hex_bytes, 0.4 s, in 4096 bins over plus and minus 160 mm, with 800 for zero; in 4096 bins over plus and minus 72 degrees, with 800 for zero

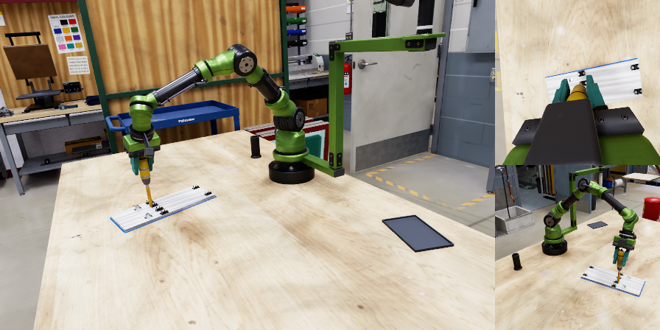R -356 333 993, -26 90 35, 79 -1 61, 34. Camera 473, -3 33 94, 100 8 0

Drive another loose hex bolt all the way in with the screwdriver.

7CA7A57E57A883B7DFFFF
